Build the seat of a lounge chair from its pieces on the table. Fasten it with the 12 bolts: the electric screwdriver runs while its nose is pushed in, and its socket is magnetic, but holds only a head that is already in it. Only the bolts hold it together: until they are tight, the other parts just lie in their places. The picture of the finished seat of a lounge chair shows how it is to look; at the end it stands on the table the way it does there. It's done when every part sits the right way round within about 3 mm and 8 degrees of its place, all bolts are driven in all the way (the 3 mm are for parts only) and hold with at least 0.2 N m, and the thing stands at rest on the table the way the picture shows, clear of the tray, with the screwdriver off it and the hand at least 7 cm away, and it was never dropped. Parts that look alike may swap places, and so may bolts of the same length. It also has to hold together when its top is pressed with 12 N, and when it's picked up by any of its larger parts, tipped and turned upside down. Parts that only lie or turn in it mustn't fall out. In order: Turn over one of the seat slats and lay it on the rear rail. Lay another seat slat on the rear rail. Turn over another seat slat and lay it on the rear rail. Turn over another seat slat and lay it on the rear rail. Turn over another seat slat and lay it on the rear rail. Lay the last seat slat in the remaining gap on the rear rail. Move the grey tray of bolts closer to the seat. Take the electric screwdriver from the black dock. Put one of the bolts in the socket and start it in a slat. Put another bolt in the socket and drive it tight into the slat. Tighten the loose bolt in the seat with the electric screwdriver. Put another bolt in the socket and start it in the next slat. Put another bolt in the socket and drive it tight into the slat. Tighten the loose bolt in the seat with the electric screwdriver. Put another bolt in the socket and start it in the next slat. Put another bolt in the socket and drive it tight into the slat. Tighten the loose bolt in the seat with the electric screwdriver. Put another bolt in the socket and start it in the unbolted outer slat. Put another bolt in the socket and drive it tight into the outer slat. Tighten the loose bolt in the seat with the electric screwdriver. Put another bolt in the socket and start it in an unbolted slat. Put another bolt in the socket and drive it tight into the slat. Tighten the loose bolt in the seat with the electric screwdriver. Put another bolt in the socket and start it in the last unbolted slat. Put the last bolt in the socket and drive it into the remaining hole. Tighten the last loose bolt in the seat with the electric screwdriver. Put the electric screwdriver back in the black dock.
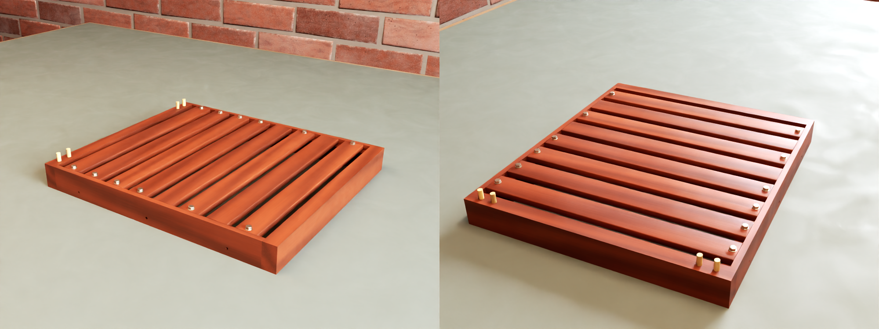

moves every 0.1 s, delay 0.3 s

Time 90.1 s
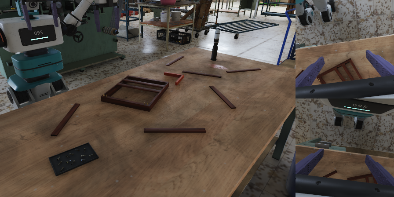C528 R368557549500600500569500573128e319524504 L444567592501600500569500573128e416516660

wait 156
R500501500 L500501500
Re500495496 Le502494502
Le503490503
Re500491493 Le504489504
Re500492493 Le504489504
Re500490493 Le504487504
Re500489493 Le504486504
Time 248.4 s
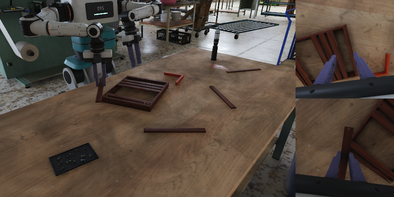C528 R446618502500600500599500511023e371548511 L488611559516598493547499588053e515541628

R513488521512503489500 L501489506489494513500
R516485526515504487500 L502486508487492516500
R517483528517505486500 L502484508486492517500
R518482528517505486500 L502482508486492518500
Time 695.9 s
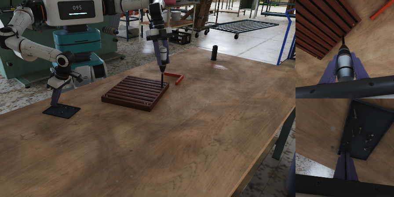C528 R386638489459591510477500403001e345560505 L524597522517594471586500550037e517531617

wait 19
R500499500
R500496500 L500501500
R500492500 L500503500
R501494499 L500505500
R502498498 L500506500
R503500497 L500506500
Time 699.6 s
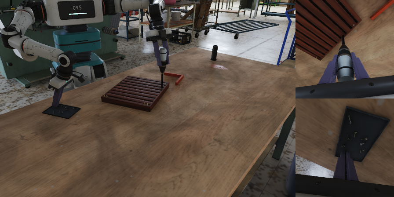C528 R389637486459591509478500402001e349560506 L524598522518594471586499550037e517531617

hold
R500501500499500497500 L500503500
R500501499498500492500 L500501500
R500501499497500488500 L500499500
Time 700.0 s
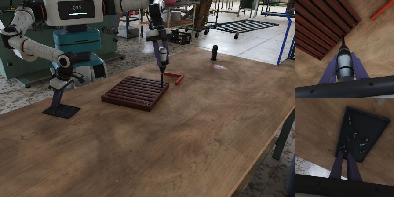C528 R389638486459591509478500402005e349560506 L524598522518594471586499550037e517531617

R500502500497500485500 L500499500
R501502500497500483500 L500499500
R501501500497500483500
R500501500497500484500
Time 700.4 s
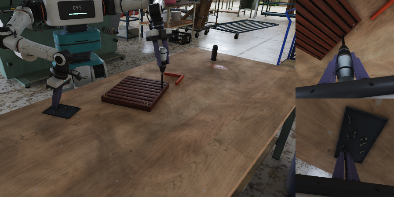C528 R389638486469595506478499402005e341560505 L524598522518594471586499550037e517531617

R500501500497500487500
R501501500498500492500
R503500499
R503500499
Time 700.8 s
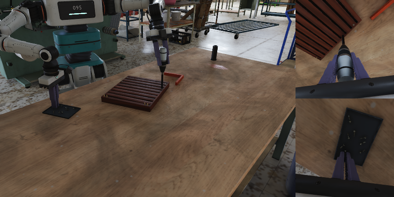C528 R389639486493600502478500402005e324560506 L524598522518594471586500550037e517531617

R504500500
R503501500
hold
R500501499
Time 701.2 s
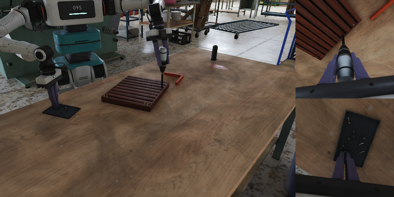C528 R390639486500600500479500402005e320560507 L524598522517594471586500550037e517531617

R500501500500500500495
hold
hold
R500500500
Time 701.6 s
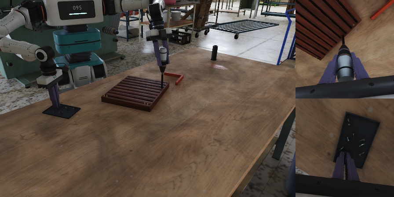C528 R391639486500600500478500402005e321560507 L524598522517594471586500550037e517531617

hold
hold
hold
hold
hold
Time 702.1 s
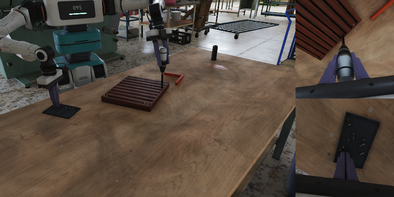C528 R391640486500600500478500402001e321560507 L524598522517594471586500550037e517531617

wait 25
R500499500 L500500500
R500497500 L500501500
R501493500500500499500 L500503500
R502490502501499498500 L500505500
R505488504503497496500 L500507500
R510487508504496492500
R514488511506494488500 L500505500
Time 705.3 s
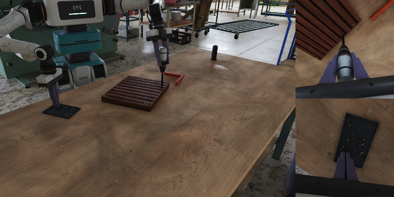C528 R392637486501600500479500402001e320560507 L524598522518594471586499550037e517531617

R518491514507492485500 L500505500
R521492516508491483500
R521493518508490481500
R522493518507490480500 L500505500
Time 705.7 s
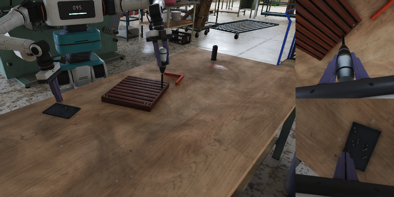C528 R396632490514599508487510401001e317559508 L524598522518594471586499550037e517532617

R522493518506491480500
R522492518506491479500 L500506500
R521491517505491479500
R521491517505492478500
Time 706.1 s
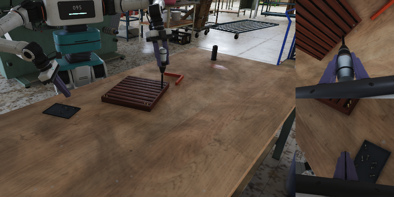C528 R406629498539589522506521403001e311562511 L524598522518594471586499550037e517532617

R521491518504493478500
R520491517503493478500
R520490517503494478500
R520490516503495478500
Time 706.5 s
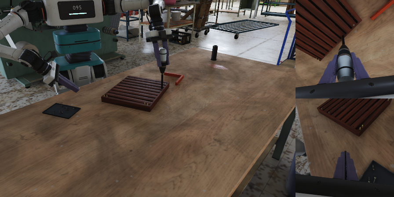C528 R415625506561571535526524406001e307567514 L524599522518594471586499550037e517532617

R520490516502495478500
R519490517502496478500 L500506500
R519490517502497478500
R520491516501497480500
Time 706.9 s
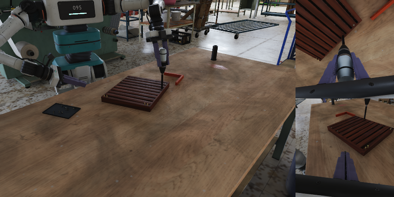C528 R423621513578546544541516410001e306576519 L524599522518594471586499550037e517532617

R520494515501498484500
R519496514501499489500
R517498511500500493500
R513500508500500496500
